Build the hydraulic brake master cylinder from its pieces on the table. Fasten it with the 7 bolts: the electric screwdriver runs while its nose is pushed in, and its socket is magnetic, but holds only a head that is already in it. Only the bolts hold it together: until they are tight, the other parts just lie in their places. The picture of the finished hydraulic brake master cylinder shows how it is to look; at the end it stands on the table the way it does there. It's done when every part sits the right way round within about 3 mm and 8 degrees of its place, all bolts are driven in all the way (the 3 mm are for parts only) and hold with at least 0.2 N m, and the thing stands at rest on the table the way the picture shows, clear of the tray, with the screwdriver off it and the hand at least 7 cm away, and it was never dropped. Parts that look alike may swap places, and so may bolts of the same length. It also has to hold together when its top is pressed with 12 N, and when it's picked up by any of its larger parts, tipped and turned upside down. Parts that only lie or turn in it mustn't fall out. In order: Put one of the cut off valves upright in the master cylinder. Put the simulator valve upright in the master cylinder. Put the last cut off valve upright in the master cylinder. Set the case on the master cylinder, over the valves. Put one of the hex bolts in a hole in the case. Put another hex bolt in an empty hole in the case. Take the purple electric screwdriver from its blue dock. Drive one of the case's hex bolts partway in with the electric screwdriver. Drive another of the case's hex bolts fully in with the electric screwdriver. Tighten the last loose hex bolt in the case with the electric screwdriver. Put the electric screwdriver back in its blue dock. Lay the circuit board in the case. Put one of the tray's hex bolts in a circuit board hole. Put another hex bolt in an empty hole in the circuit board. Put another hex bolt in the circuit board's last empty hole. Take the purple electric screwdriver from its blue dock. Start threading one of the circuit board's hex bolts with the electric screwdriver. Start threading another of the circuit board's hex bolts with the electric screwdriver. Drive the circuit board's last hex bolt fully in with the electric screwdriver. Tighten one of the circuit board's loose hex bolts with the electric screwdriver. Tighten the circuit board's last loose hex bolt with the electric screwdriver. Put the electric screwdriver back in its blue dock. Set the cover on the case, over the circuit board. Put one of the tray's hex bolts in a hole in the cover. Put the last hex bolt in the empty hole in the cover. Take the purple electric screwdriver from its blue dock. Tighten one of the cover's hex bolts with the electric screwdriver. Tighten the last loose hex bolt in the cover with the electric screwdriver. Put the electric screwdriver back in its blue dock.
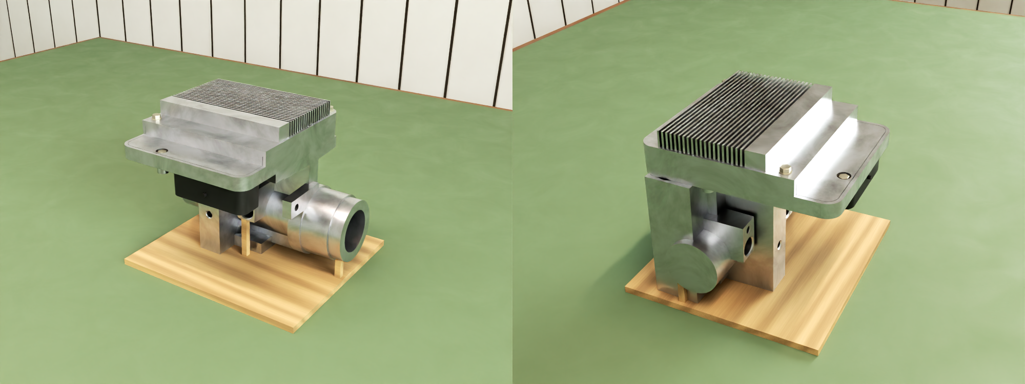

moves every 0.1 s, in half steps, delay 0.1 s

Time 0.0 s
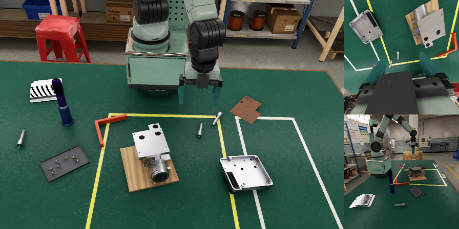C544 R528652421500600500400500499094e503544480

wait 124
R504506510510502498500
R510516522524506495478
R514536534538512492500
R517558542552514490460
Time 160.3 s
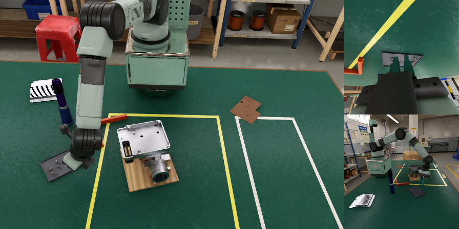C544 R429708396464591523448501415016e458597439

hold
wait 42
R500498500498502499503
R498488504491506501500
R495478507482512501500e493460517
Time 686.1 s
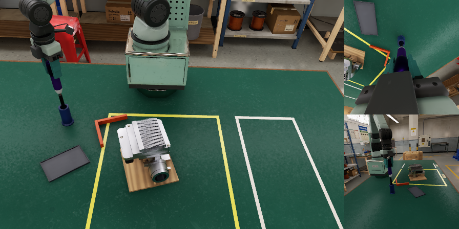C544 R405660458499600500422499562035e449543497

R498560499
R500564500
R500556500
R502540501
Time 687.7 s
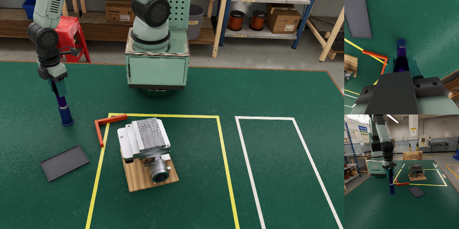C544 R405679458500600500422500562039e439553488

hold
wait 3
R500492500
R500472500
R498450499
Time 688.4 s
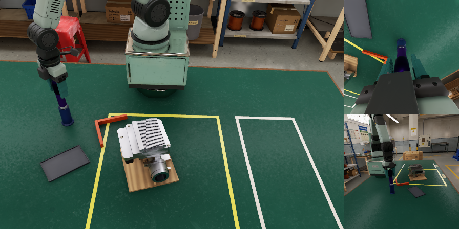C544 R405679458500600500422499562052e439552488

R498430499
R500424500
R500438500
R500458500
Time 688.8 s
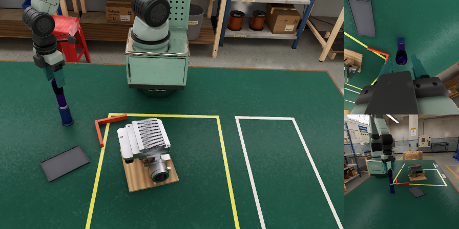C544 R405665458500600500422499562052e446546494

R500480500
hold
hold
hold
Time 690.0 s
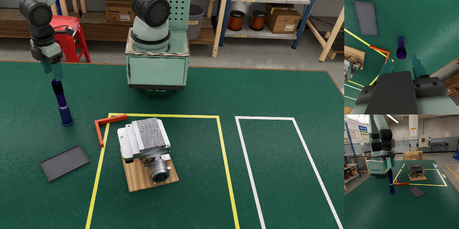C544 R405660458500600500422500562052e449544496

done
